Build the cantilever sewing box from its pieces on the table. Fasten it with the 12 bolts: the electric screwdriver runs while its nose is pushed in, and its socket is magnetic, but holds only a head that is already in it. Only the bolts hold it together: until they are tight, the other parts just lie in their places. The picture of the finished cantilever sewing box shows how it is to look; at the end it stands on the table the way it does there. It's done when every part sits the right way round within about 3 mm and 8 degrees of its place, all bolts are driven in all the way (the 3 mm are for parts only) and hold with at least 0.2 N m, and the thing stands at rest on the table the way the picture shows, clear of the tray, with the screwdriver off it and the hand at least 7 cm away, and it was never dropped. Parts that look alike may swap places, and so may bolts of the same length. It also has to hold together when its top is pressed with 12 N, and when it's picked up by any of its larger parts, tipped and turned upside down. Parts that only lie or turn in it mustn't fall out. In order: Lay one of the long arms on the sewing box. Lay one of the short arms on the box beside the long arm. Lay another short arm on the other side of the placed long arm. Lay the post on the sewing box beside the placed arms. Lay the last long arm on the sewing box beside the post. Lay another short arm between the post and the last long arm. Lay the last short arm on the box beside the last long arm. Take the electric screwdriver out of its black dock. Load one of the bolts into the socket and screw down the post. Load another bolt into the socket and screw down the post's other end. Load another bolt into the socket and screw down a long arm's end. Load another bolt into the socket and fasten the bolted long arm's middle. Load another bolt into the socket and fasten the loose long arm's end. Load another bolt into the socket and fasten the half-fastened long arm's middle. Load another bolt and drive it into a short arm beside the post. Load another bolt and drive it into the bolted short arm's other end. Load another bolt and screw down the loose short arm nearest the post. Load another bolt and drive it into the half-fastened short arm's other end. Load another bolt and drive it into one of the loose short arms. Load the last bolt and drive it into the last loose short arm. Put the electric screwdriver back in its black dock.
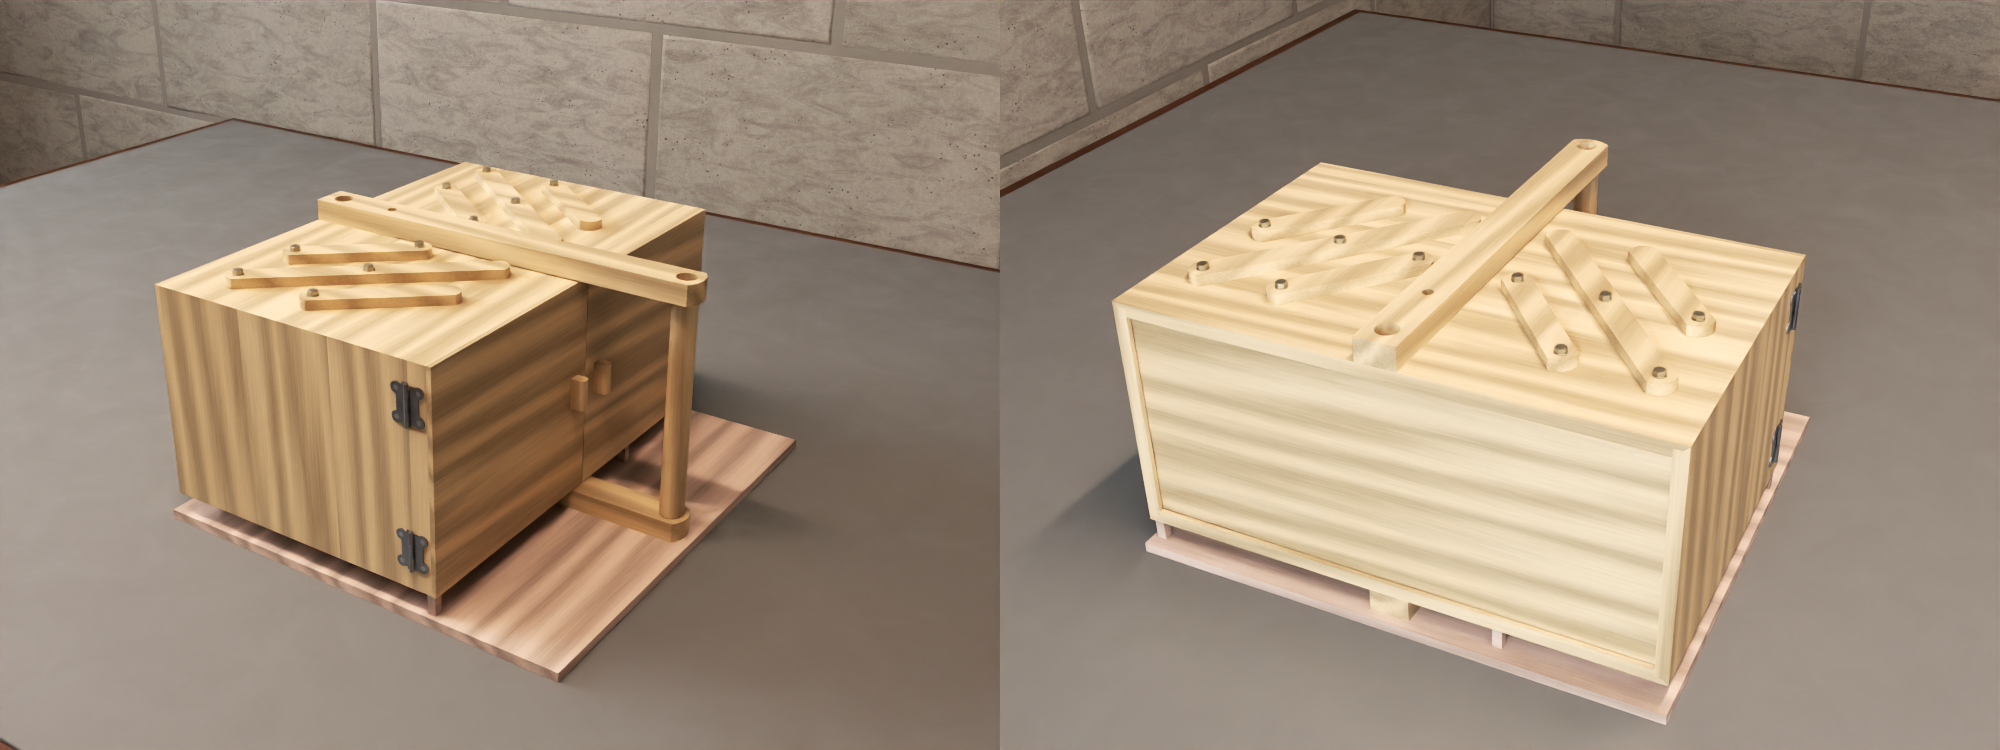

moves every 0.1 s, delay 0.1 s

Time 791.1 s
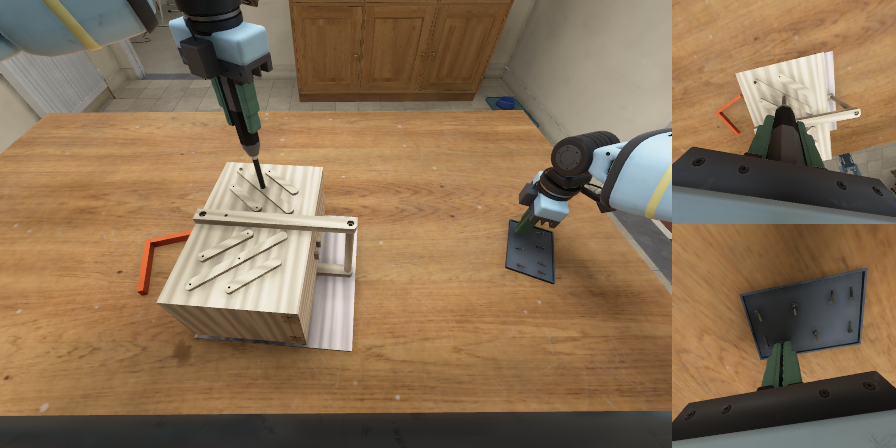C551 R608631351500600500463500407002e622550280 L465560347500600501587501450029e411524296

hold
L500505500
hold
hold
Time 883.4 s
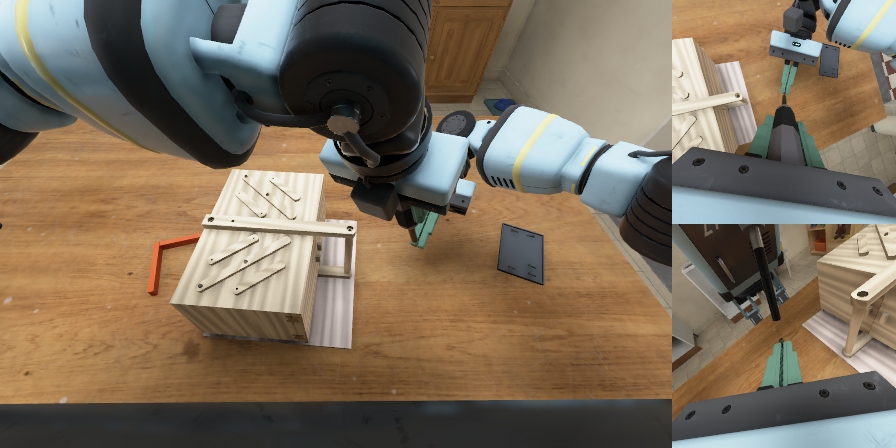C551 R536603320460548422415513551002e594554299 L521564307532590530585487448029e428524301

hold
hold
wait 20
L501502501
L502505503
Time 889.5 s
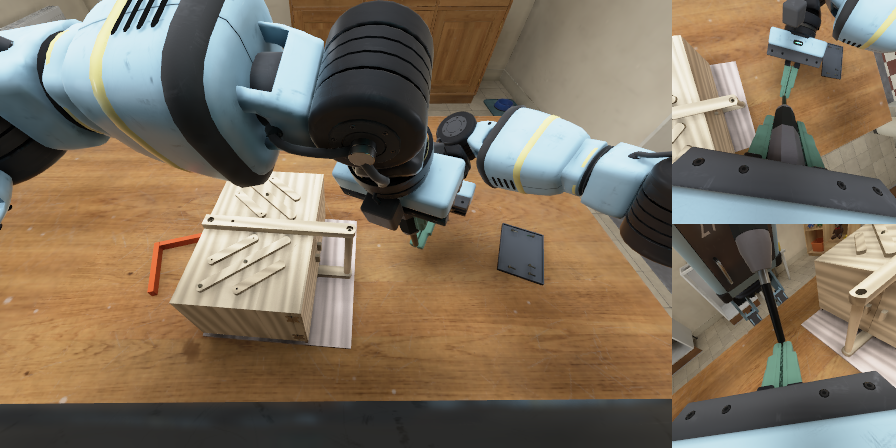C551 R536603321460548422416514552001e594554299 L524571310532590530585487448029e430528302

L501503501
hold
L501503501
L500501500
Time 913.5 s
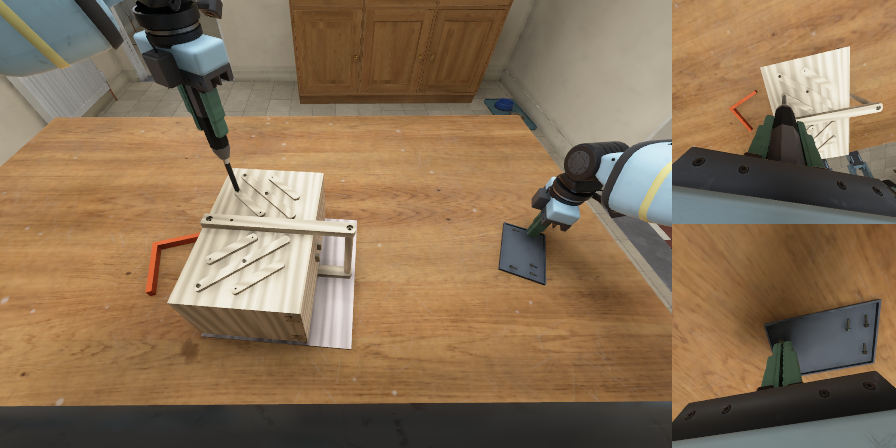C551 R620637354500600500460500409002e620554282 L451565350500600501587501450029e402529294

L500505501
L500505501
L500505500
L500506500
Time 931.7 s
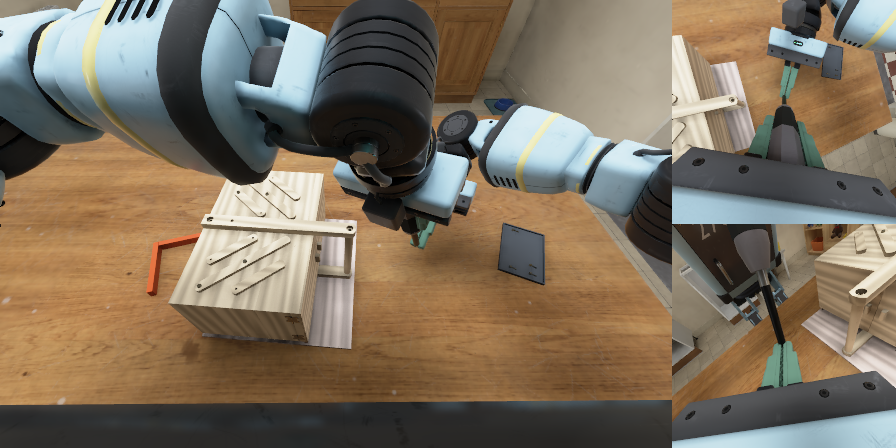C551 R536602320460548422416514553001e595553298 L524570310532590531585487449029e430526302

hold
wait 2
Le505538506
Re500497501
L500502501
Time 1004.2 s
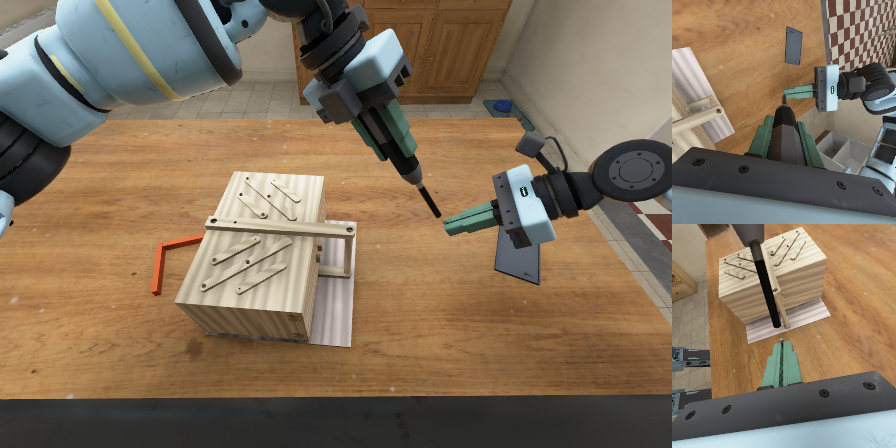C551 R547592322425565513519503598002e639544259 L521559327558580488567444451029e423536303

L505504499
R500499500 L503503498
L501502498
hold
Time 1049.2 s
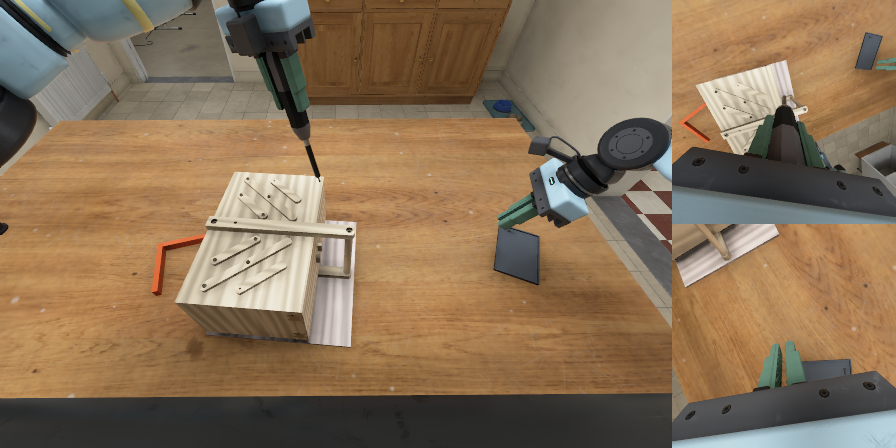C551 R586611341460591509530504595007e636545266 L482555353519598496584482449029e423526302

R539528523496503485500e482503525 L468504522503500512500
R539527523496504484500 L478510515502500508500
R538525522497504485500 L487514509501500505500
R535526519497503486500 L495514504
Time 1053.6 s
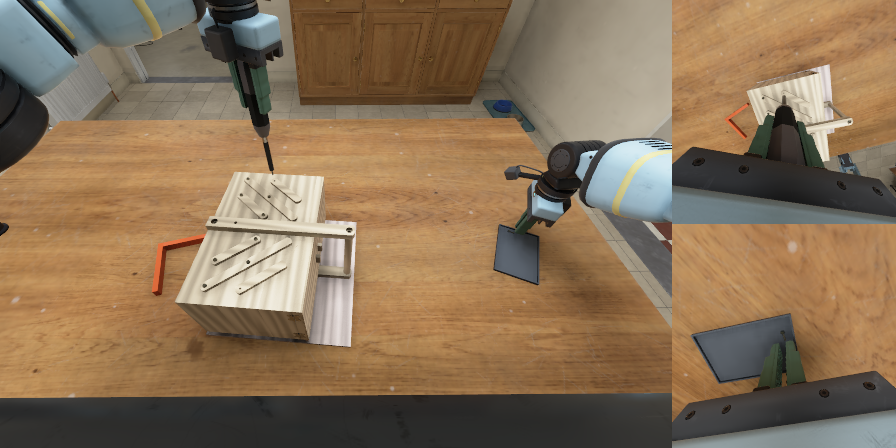C551 R616641359500600500540500592007e615557287 L466563364500600500586500448029e425526302

R499507501500503500500 L501507501
R499505500500502500500 L501503500
hold
R500500500 L500499499
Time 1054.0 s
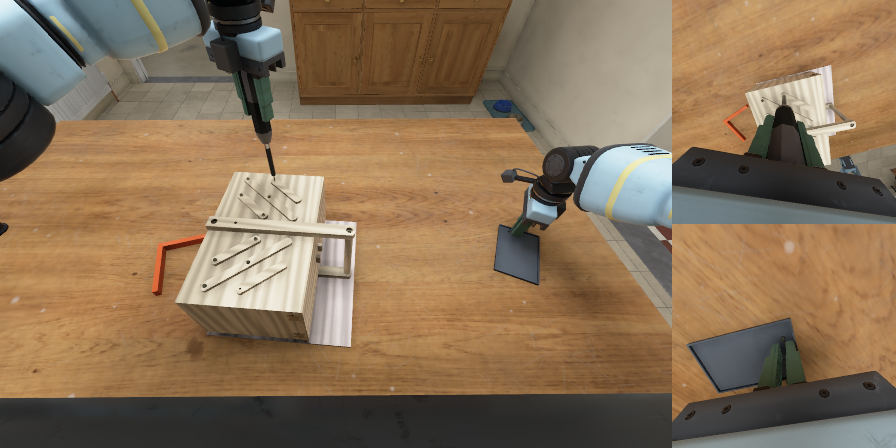C551 R615643359500600500543500590007e614559287 L467566364500600500586500448029e425528302

R500500500
hold
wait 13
R500501500
R500502500
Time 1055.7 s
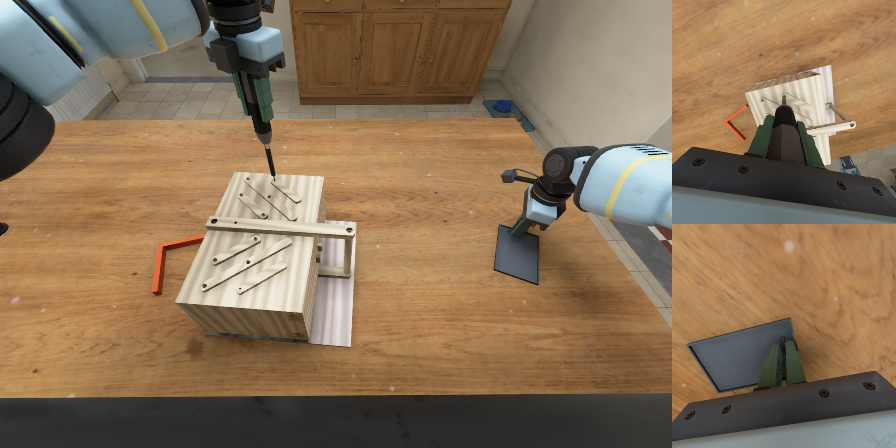C551 R615643359500600500543500590007e614559287 L467566364500600500586500448029e425528302

R499502500
R499503501
R500503501
R500503500
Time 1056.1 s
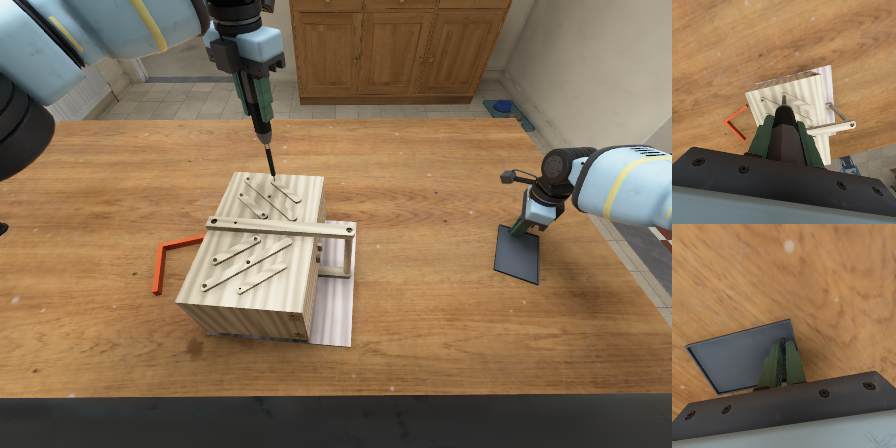C551 R615644359500600500543500590007e614559288 L467566364500600500586500448029e425528302

R500503500
R500503500
R500500500
hold
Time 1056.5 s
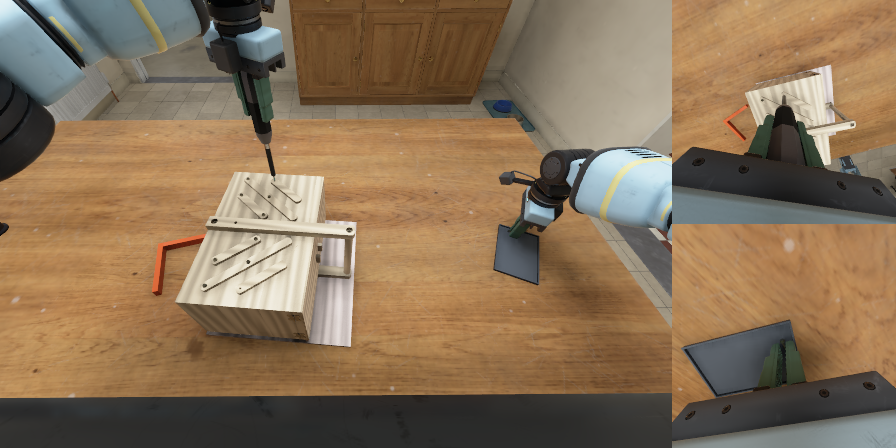C551 R615645359500600500543500590007e613560288 L467566364500600500586500448029e425528302

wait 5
R500500500500500500493
hold
hold
hold
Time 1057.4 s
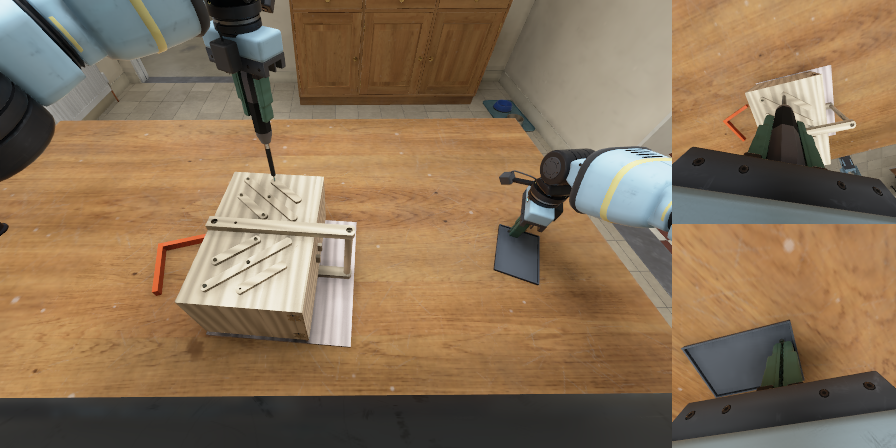C551 R615645359500600500543500590002e613560288 L467566364500600500586500448029e425528302

hold
R500498499
R500496499
R500493500
R499492500
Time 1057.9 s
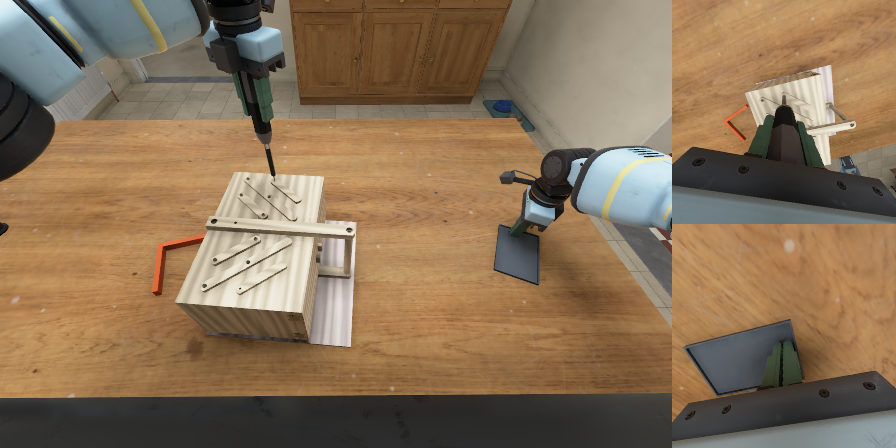C551 R615644359500600500543500590002e614559287 L467566364500600500586500448029e425528302

R500494500
hold
hold
hold
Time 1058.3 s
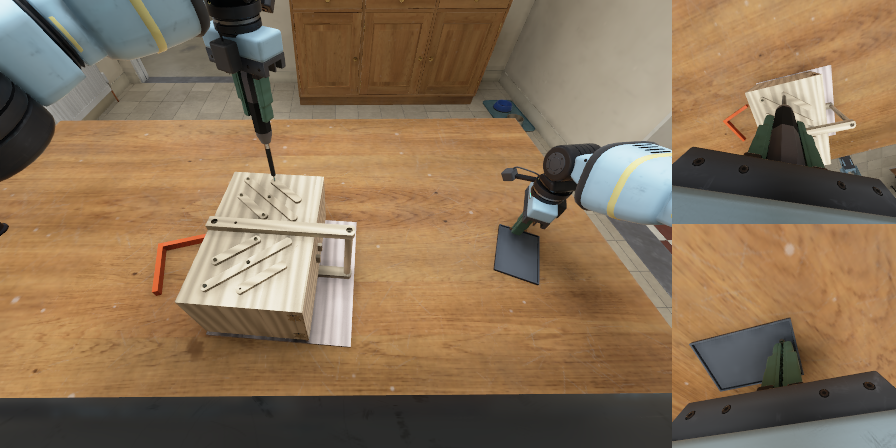C551 R615642359500600500543500590002e615558287 L467566364500600500586500448029e425528302

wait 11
L500500500
L499501500
L499504500
L500505500
L500505499
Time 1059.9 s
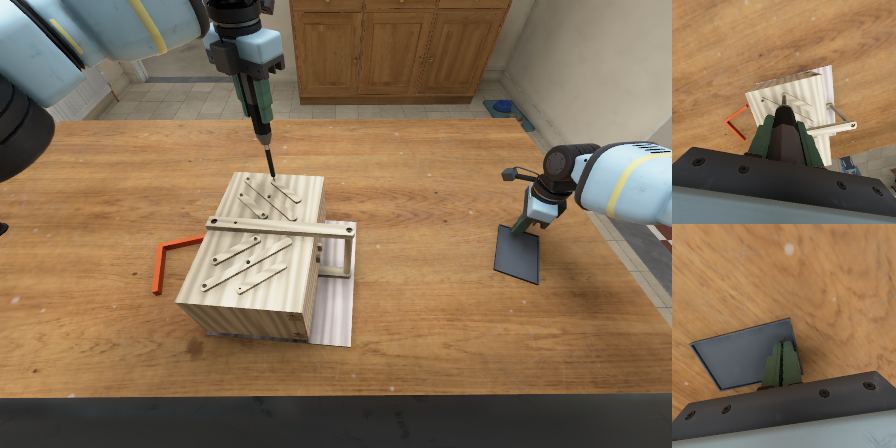C551 R615642359500600500543500590002e614558287 L466567364500600500586500449029e424529302

L500503499
L500503500
L500502500
L500503500
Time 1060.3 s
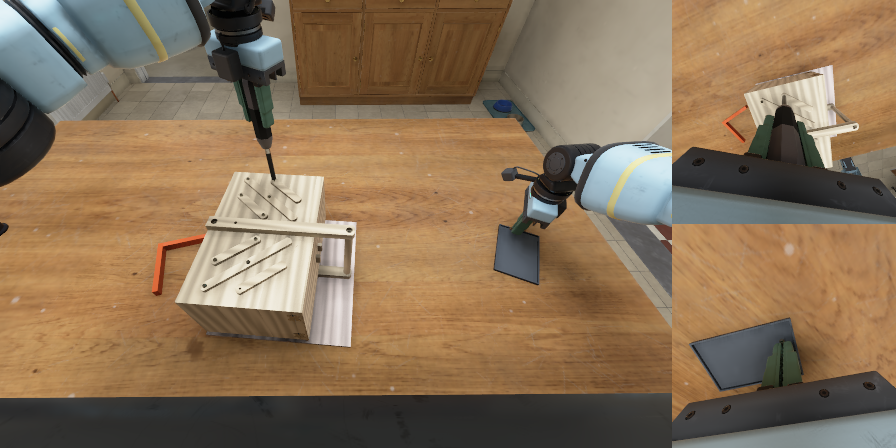C551 R615642359500600500543500590002e614558287 L466569364500600500586500448029e424530302

hold
hold
L500502500
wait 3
L500501500
hold
L500502500
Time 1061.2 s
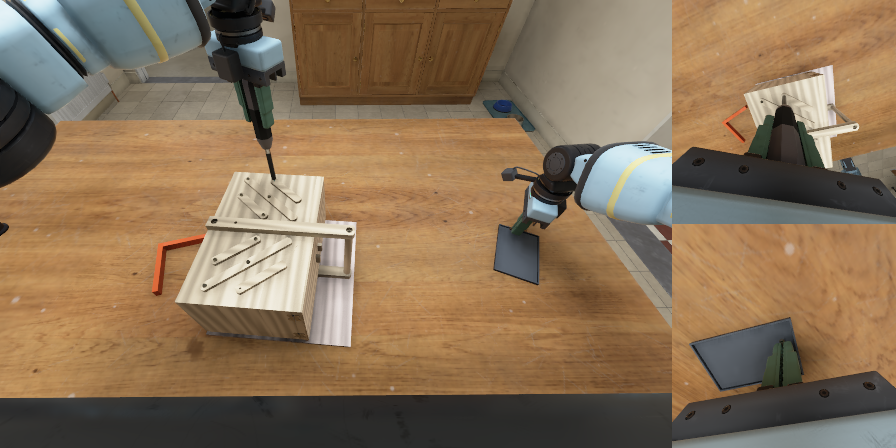C551 R615642359500600500543500590002e614558287 L466569364500600500586500449029e424530303

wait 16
L500503500
L500505500
L500506500
hold
L500506500
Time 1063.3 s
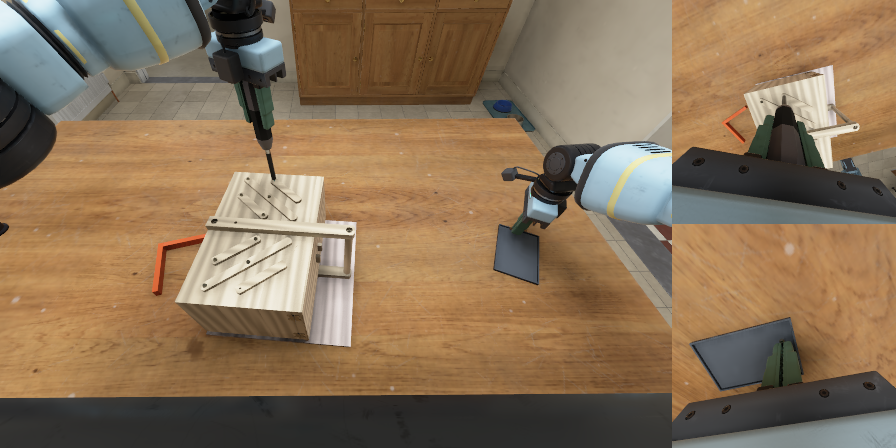C551 R615642359500600500543500590002e614558287 L466570364500600500586500448029e424530303

hold
L500506500
L500506500
hold
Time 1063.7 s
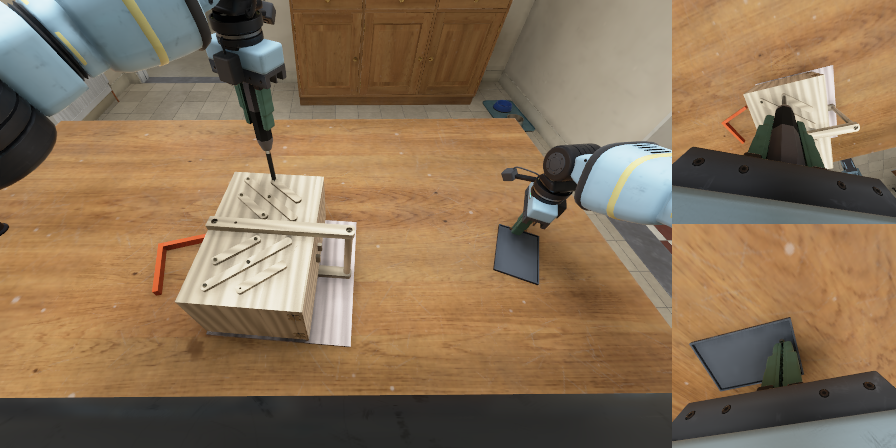C551 R615642359500600500543500590002e614558287 L466570364500600500586501449029e423530303

L500506500
L500507500
hold
hold
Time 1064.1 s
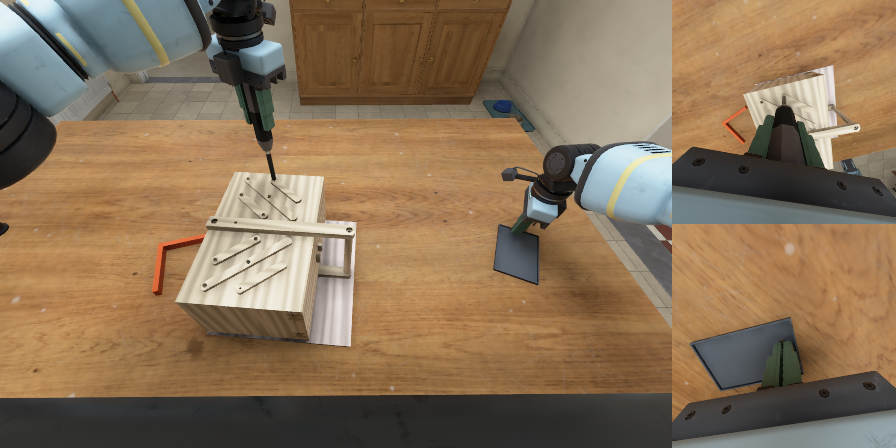C551 R615642359500600500543500590002e614558287 L466570364500600501586501449029e423530303

L500507501
hold
hold
L500507500
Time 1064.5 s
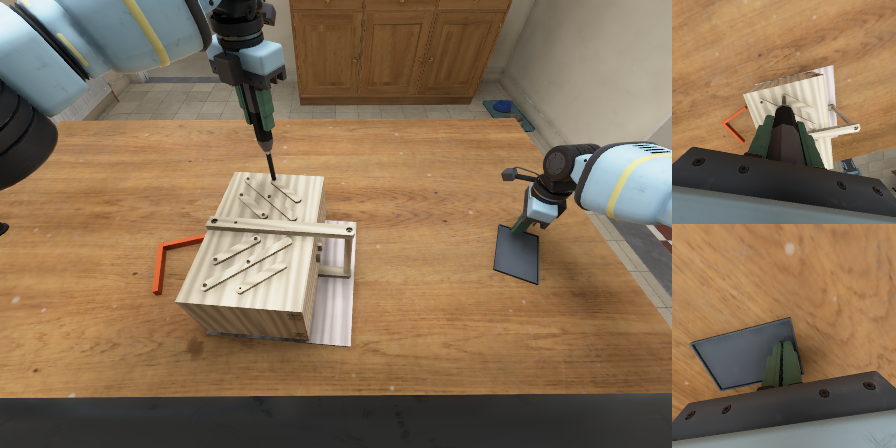C551 R615642359500600500543500590002e614558287 L466571364500600500586501449029e423530303

hold
hold
L500507500
hold
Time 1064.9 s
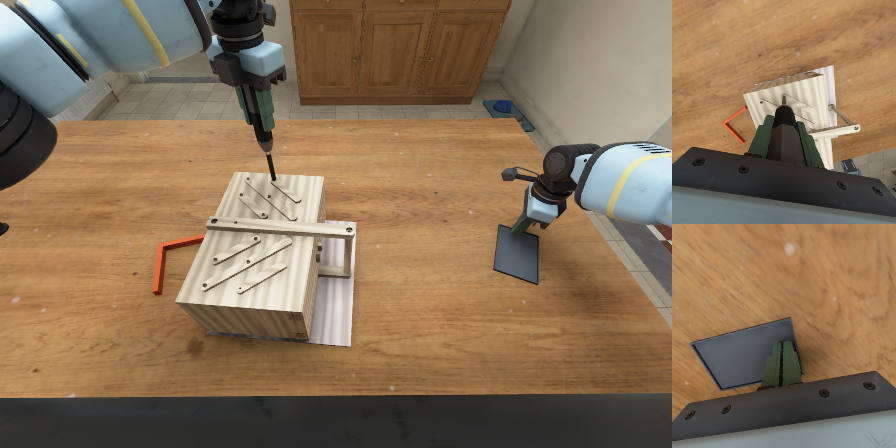C551 R615642359500600500543500590002e614558287 L466571364500600501586501449029e423531303

hold
L500507501
hold
L500508500
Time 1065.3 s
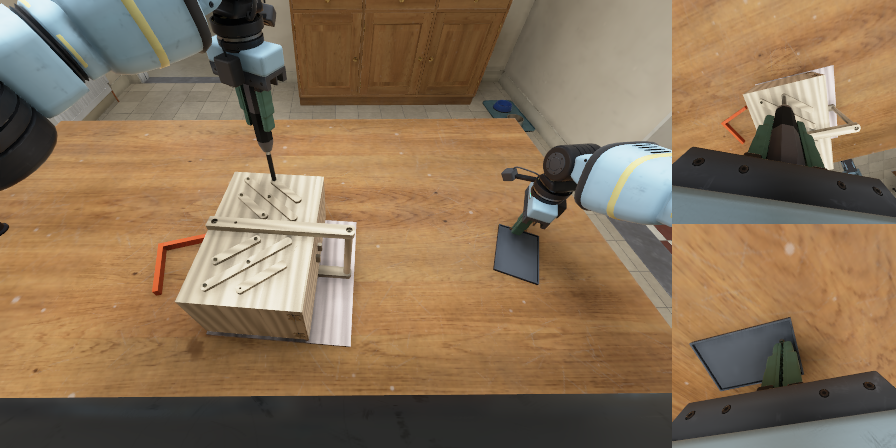C551 R615642359500600500543500590002e614558287 L466571364500600500586501449029e423531303

hold
L500507500
hold
hold
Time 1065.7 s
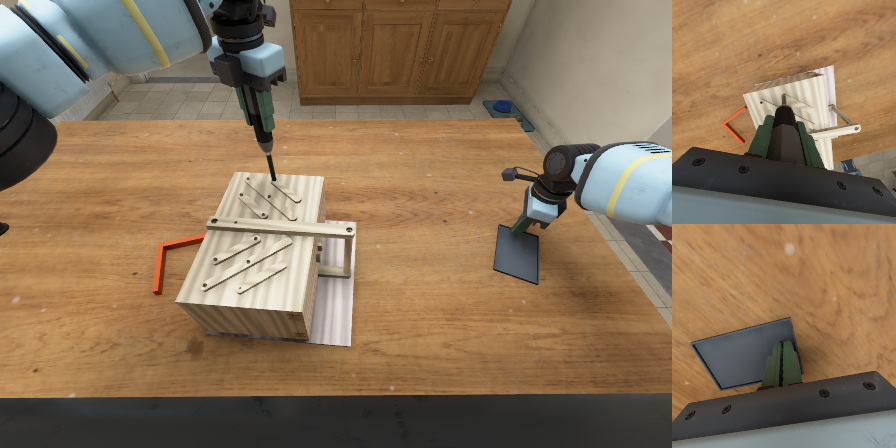C551 R615642359500600500543500590002e614558287 L466571364500600501586501449029e423531303

hold
L500507500
hold
L500507501
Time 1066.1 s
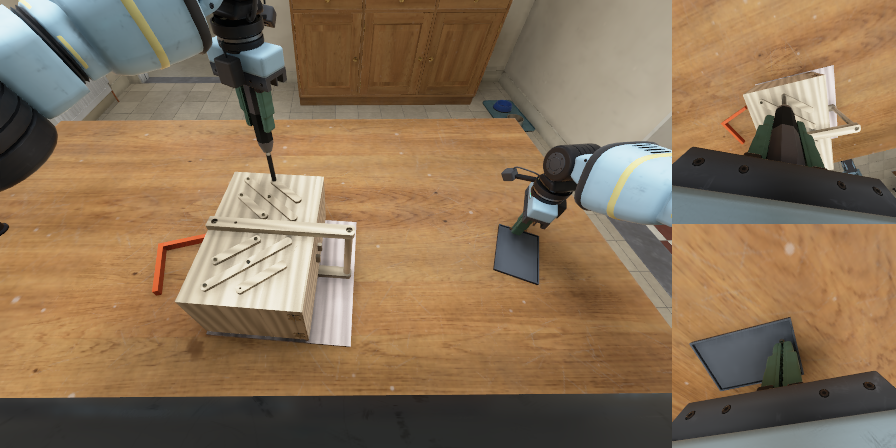C551 R615642359500600500543500590002e614558287 L466571364500600501586501449029e423531303

hold
hold
L500507500
hold
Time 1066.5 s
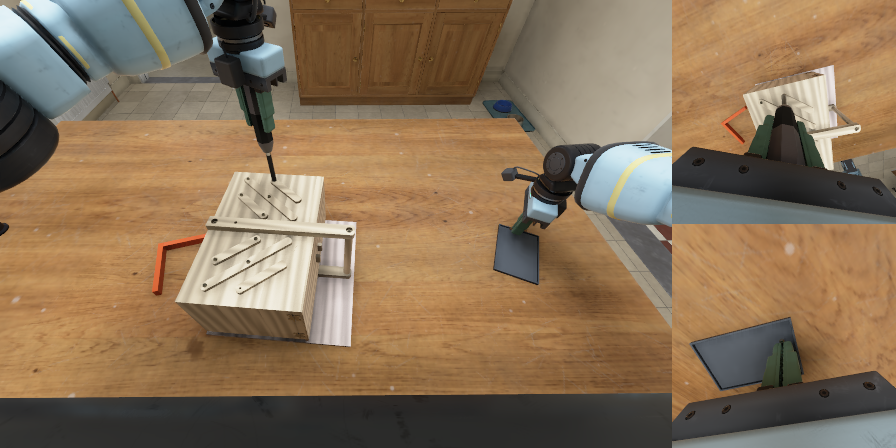C551 R615642359500600500543500590002e614558287 L466571364500600500586501449029e423531303

L500507500
hold
hold
hold
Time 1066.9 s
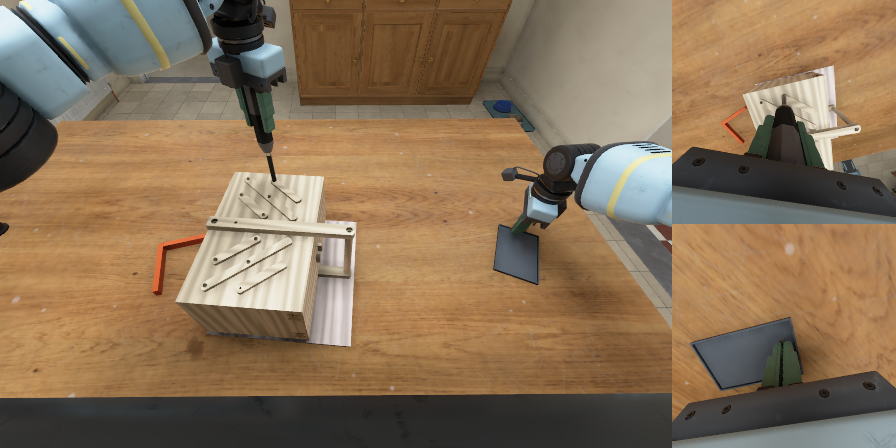C551 R615642359500600500543500590002e614558287 L466571364500600501586501449029e423531303

hold
hold
Le501511501
hold
hold
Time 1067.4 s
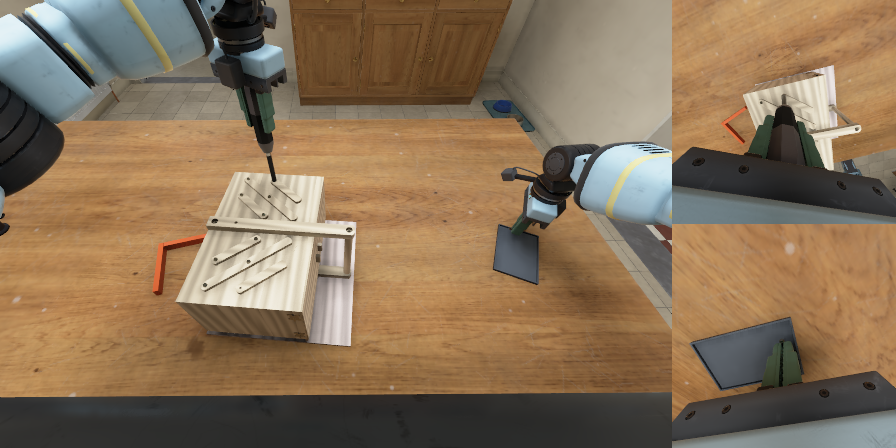C551 R615642359500600500543500590002e614558288 L466572364499600501586501449029e423532303

hold
hold
hold
hold
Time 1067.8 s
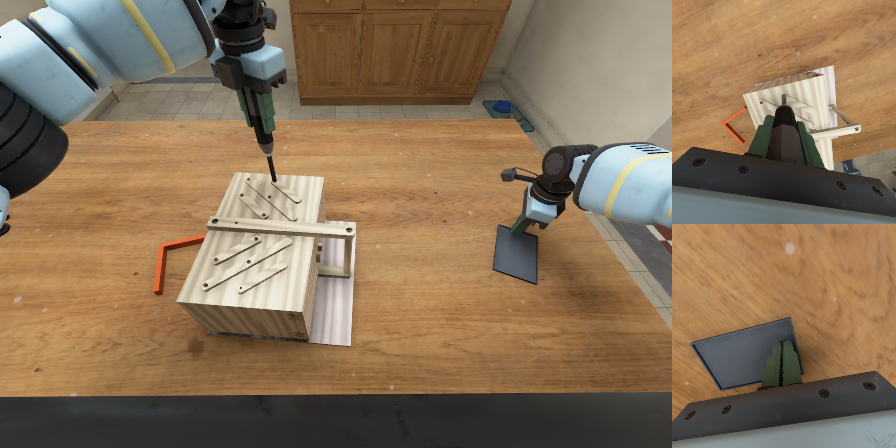C551 R615643359500600500543500590002e614559288 L466572364500600501586501449029e423533303

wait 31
R499498500 L500505501
R499493500 L500501500
R497487499500500502500 L501493500
R489480495501499504500 L501483500
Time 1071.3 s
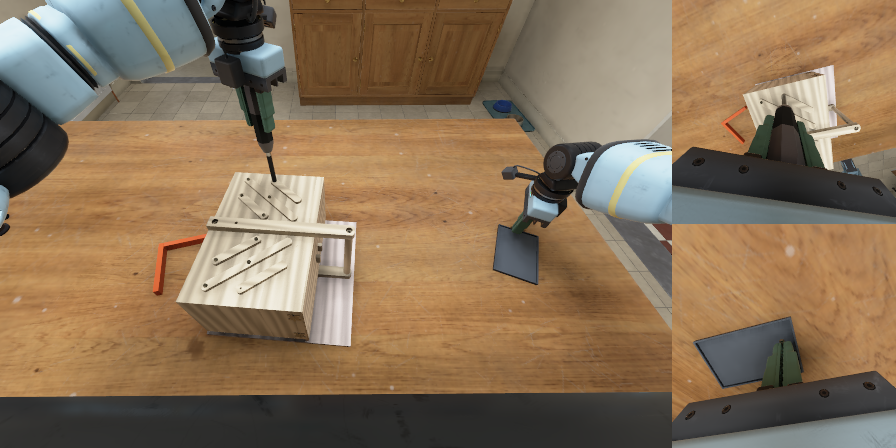C551 R615640359500600500543500590002e615558287 L466571364500600500586501449029e424533303

R479476489502498507500 L505475497499500498500
R469473484503497511500 L512473491499500496500
R462476480504496514500 L521480485499500493500
R459476479504496515500 L531486478498500489500
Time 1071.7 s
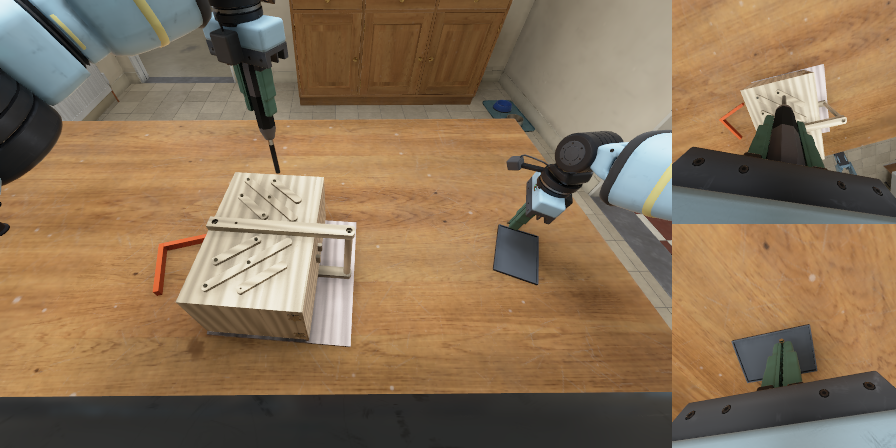C551 R604630354487599504540501592002e623552281 L470562362504600499586496449029e426529303

R458477478504496515500e519492479 L538491472497500485500
R457475477504496515500 L542493470497500484500
R457474477504496515500 L543493468496500484500
R457474478504495515500 L543493467496500484500
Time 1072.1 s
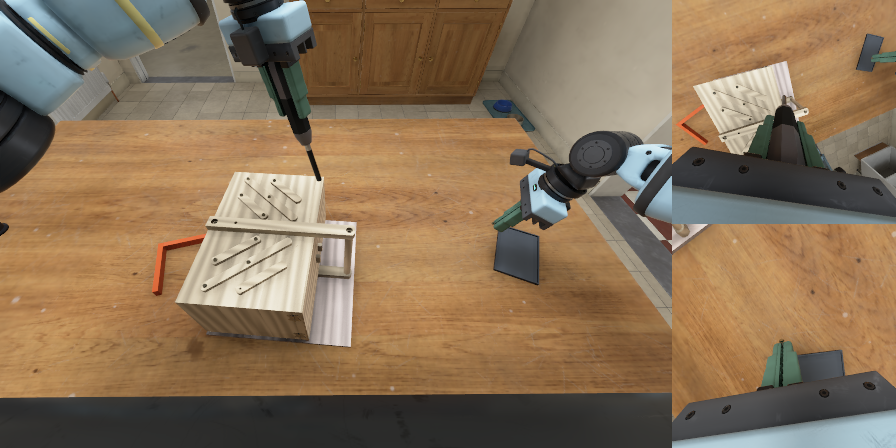C551 R586619344467594509534503594002e632548271 L487558350524597495583477449029e423531302

R458475478504495515500 L543494467496500483500
R459474478504496515500 L543493468496500483500
R459474477504496515500 L540493470497500484500
R458474476504496515500 L537496472497501486500
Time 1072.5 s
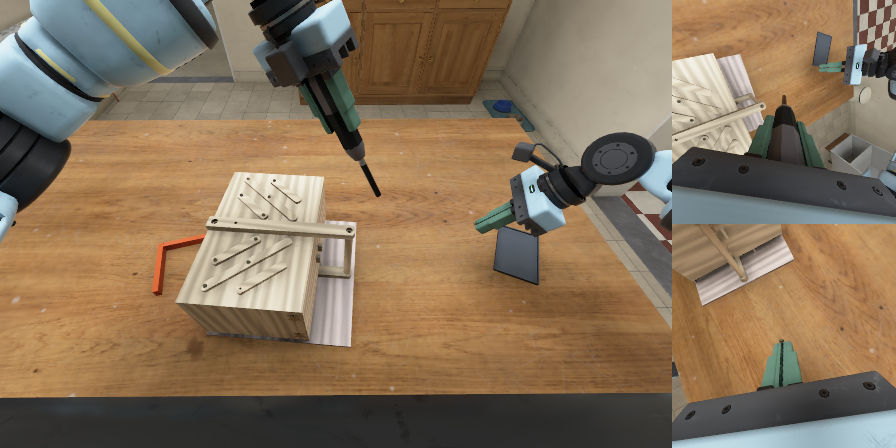C551 R569607335447584512527503596002e637548264 L505555336547588491574455451029e421538303

R458474477504496515500e505498492 L531501478498500489500
R460474480504496514500 L524507486498500493500e505510501
R466477483503496512500 L517510492
R476482488502497509500 L511506497
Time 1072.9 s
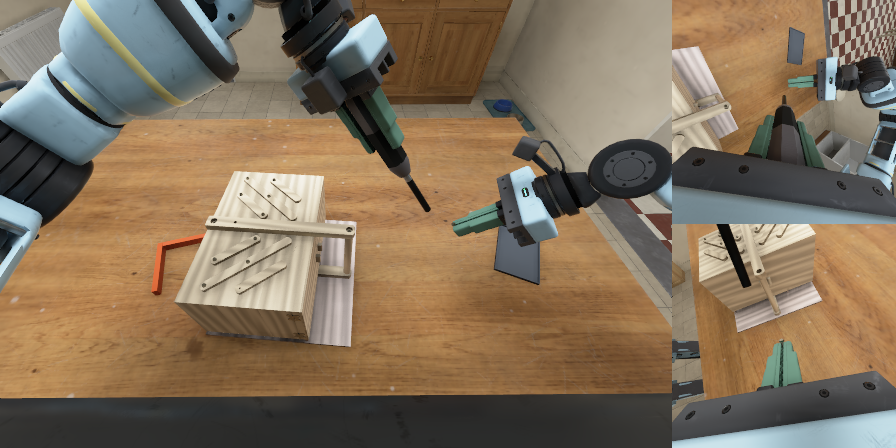C551 R551596325430570514521502598002e639547260 L518557328558580488567444452029e423544303

R486493491501498506500 L506507499
R494496496
hold
L499499500500500499500
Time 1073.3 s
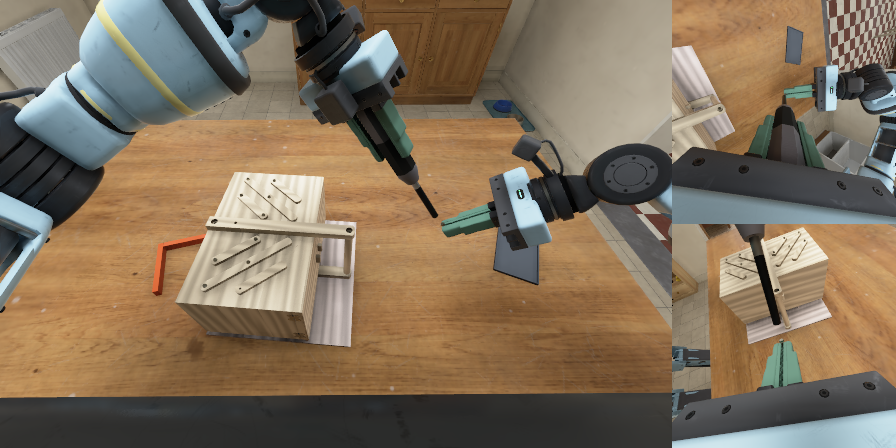C551 R546593322425565513519502598002e639547259 L520559327558580488567444452029e425545304

hold
R500500500 L500500500
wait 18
L501500500
L503503499
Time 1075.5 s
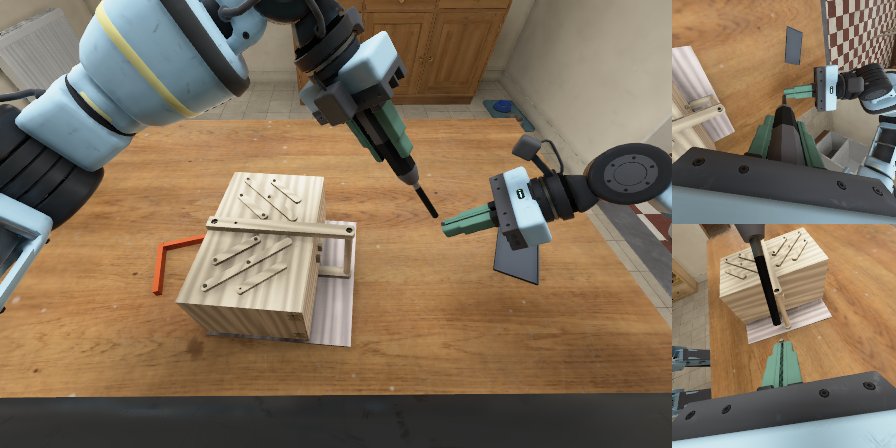C551 R546593322425565513519502598002e639547259 L520559327559580488567443452029e424545303

L505505498
L506505498
L505504498
R500499500 L503503499
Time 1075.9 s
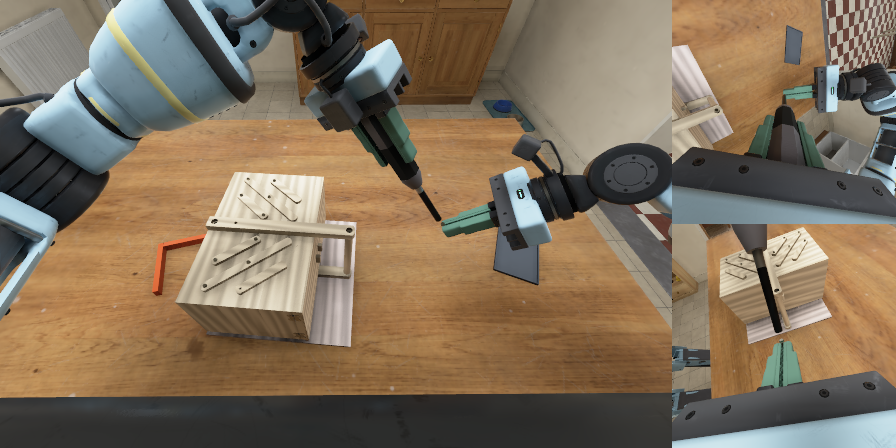C551 R546593322425565513519502598002e639547259 L522561327559580488567443452029e426546304

L501502500
hold
hold
hold
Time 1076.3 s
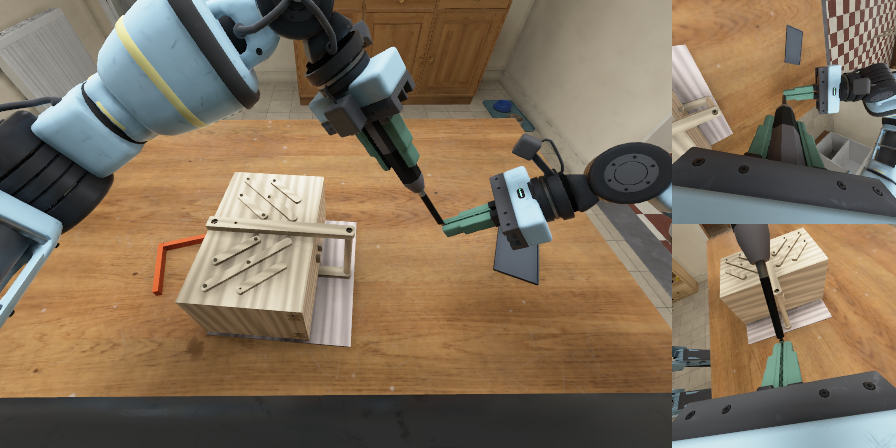C551 R546592323425565513519502598002e639547259 L523562327559580488567443452029e426547304

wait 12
L502500499
L504502499
L505503499
L504504499
L503504499
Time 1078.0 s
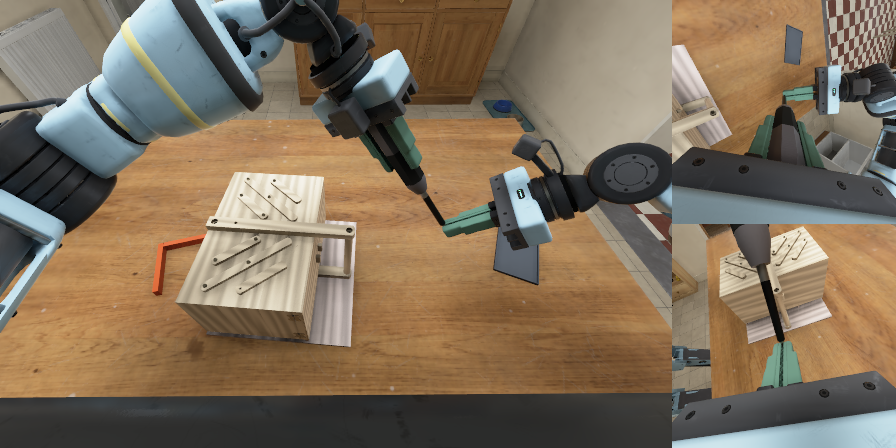C551 R546593322425565513519502598002e639547259 L524563327559580488567444452029e427547304

hold
L503503499
hold
L503503499
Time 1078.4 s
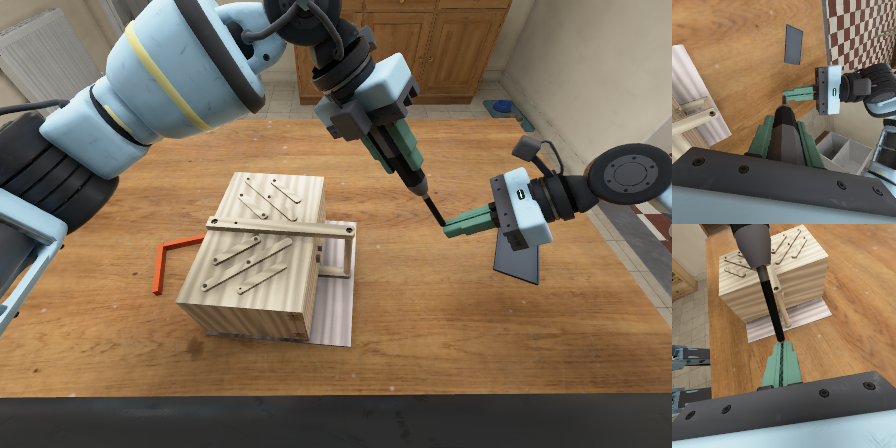C551 R546593322426566512519502598002e639547259 L524564327559580488567444452029e427548304

hold
L502503499
L503503499
L503504499
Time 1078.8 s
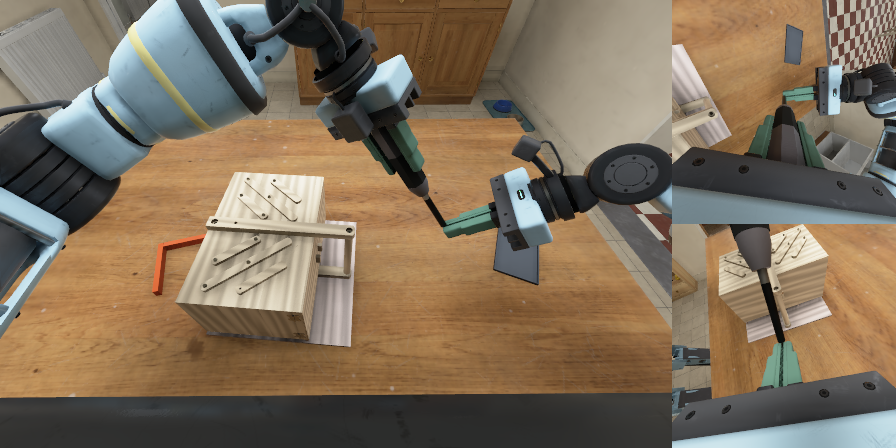C551 R546593322426566512519503598002e639547259 L525564326558580488567444452029e427548304

hold
hold
L502503499
L503503499
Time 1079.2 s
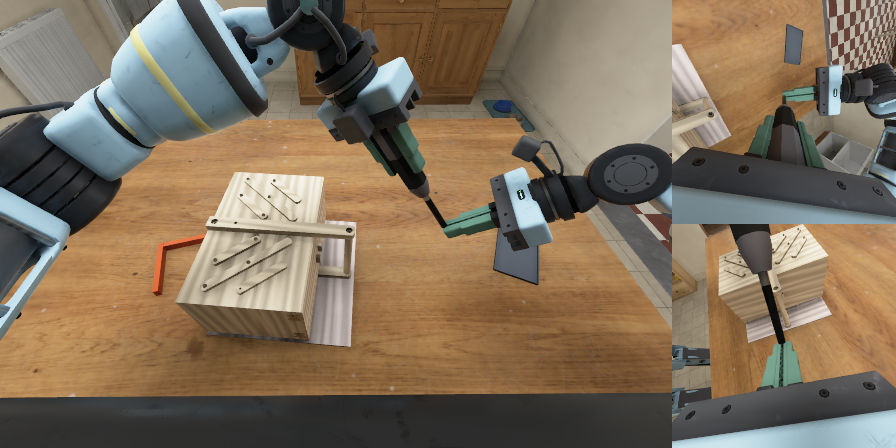C551 R546593322426566513519502598002e639547259 L525565326559580488567444452029e428548304

L503504499
hold
hold
L501502499
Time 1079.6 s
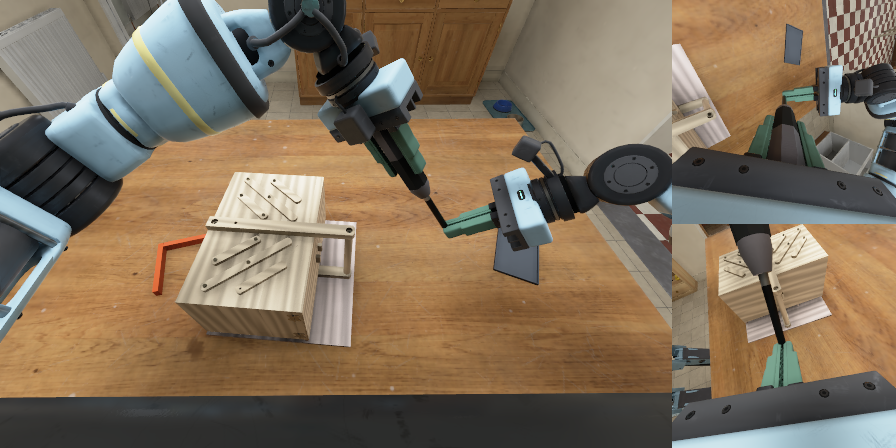C551 R547593322426566513519503598002e639547259 L525565326559580488567443452029e428548304

L500500499
L499499500
hold
hold
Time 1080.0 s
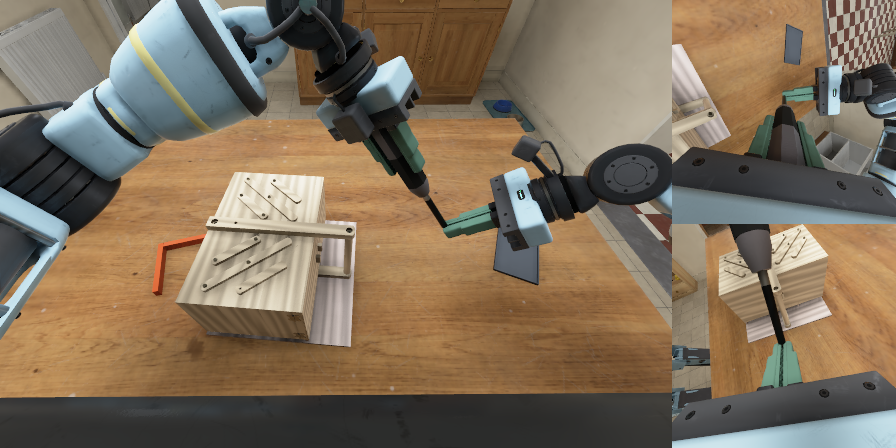C551 R546593322426566513519502598002e639547259 L525564326559580488567443452029e427548304

hold
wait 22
R498498500501500501516
hold
hold
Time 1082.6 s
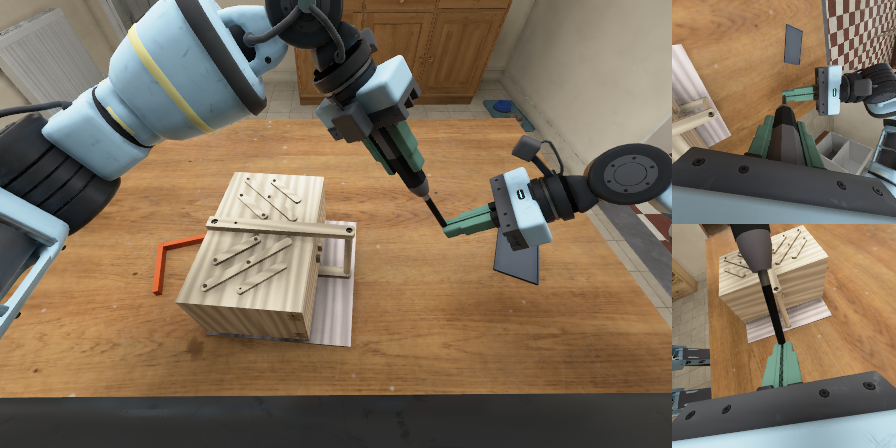C551 R546593322426566513519502598005e639547259 L525564326559580488567443452029e427548304

R500500500
hold
hold
hold
R500499500 L498497500
